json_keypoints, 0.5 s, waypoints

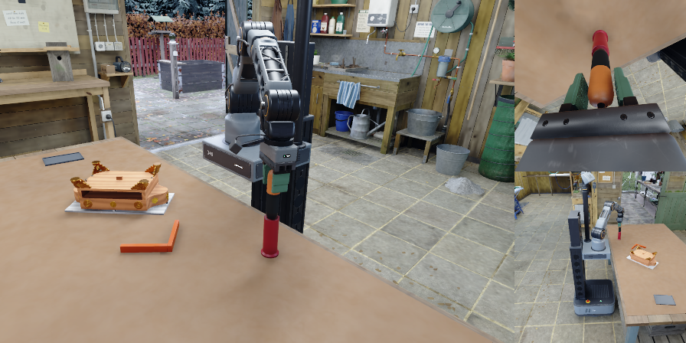R 352 461 204, 2 -2 -100, -36 -93 1, 42. Base. Camera 905 980 549, -64 -67 -39, -73 68 3
{"arm": {"points": [349.2, 463.3, 324.4, 362.9, 490.5, 204.2, 340.2, 432.4, 204.6]}, "base": [0.0, 0.0, 0.000]}

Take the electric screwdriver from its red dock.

{"arm": {"points": [349.7, 462.9, 317.6, 363.5, 490.3, 197.5, 340.8, 432.1, 197.9]}}
